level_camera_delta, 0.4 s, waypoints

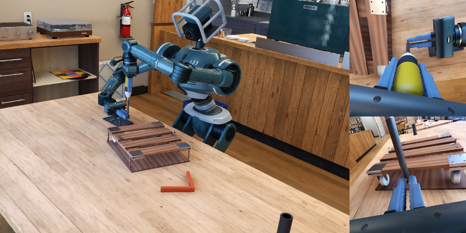R -187 715 1803, 67 15 -73, -73 0 -68, 8. L -180 563 1796, 1 100 0, -32 1 95, 35. Base. Camera 803, 3 36 93, 100 -8 0

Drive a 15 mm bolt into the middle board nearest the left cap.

R485498520506501500501 L500497490500497500465 B500500500
